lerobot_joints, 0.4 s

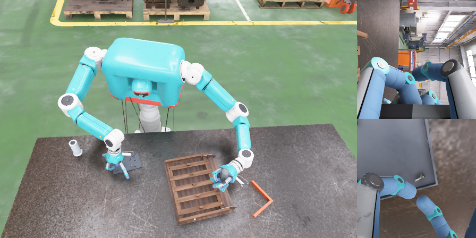R joints 81 20 -74 75 70 -87 101, 516 -38 27, 15 -9 -98, 85 -50 17, 6, tips 0 -10 111, 96 0 108, 0 10 111, -94 0 111. L joints 22 60 -7 75 -36 43 -37, 597 449 183, 78 -63 -2, 46 55 70, 0, tips 0 3 115, 6 0 78, 0 -11 77, -8 0 77. Torso joints 361. Base. Camera 1047 340 1105, -65 -8 -76, -18 98 4
{"right_j1.pos": 80.6, "right_j2.pos": 20.1, "right_j3.pos": -74.3, "right_j4.pos": 75.3, "right_j5.pos": 69.7, "right_j6.pos": -86.8, "right_j7.pos": 101.5, "right_grip.pos": 5, "right_thumb_x.pos": 0.0, "right_thumb_y.pos": -10.1, "right_thumb_z.pos": 111.2, "right_index_x.pos": 95.9, "right_index_y.pos": 0.0, "right_index_z.pos": 108.3, "right_middle_x.pos": 0.0, "right_middle_y.pos": 9.8, "right_middle_z.pos": 111.4, "right_ring_x.pos": -93.9, "right_ring_y.pos": 0.0, "right_ring_z.pos": 110.6, "left_j1.pos": 22.0, "left_j2.pos": 60.3, "left_j3.pos": -7.0, "left_j4.pos": 75.0, "left_j5.pos": -35.6, "left_j6.pos": 42.6, "left_j7.pos": -37.2, "left_grip.pos": 0, "left_thumb_x.pos": 0.0, "left_thumb_y.pos": 2.7, "left_thumb_z.pos": 114.6, "left_index_x.pos": 5.9, "left_index_y.pos": 0.0, "left_index_z.pos": 77.9, "left_middle_x.pos": 0.0, "left_middle_y.pos": -10.5, "left_middle_z.pos": 77.4, "left_ring_x.pos": -7.8, "left_ring_y.pos": 0.0, "left_ring_z.pos": 77.4, "t1.pos": 360.8, "forward.pos": 0.0, "left.pos": 0.0, "turn_left.pos": 0.0}

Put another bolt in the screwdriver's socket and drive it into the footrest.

{"right_j1.pos": 80.6, "right_j2.pos": 20.0, "right_j3.pos": -74.3, "right_j4.pos": 75.1, "right_j5.pos": 69.7, "right_j6.pos": -86.8, "right_j7.pos": 101.4, "right_grip.pos": 5, "right_thumb_x.pos": 0.0, "right_thumb_y.pos": -9.5, "right_thumb_z.pos": 110.8, "right_index_x.pos": 96.0, "right_index_y.pos": 0.0, "right_index_z.pos": 108.3, "right_middle_x.pos": 0.0, "right_middle_y.pos": 10.3, "right_middle_z.pos": 111.3, "right_ring_x.pos": -97.0, "right_ring_y.pos": 0.0, "right_ring_z.pos": 107.6, "left_j1.pos": 21.7, "left_j2.pos": 59.8, "left_j3.pos": -6.8, "left_j4.pos": 74.5, "left_j5.pos": -35.5, "left_j6.pos": 43.1, "left_j7.pos": -37.9, "left_grip.pos": 2, "left_thumb_x.pos": 0.0, "left_thumb_y.pos": 2.8, "left_thumb_z.pos": 114.6, "left_index_x.pos": 1.8, "left_index_y.pos": 0.0, "left_index_z.pos": 20.0, "left_middle_x.pos": 1.0, "left_middle_y.pos": -22.5, "left_middle_z.pos": 17.4, "left_ring_x.pos": -21.8, "left_ring_y.pos": -1.0, "left_ring_z.pos": 17.4, "t1.pos": 360.6, "forward.pos": -0.1, "left.pos": 0.0, "turn_left.pos": 0.0}
